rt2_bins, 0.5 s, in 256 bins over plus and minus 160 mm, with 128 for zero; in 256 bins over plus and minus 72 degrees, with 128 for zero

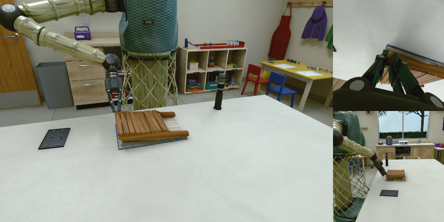R 553 -165 80, 49 10 -87, -24 97 -2, 13. Base. Camera 1463 4 517, -89 8 -45, 8 100 2

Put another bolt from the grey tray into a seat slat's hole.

0 128 126 144 127 128 128 224 128 128 128
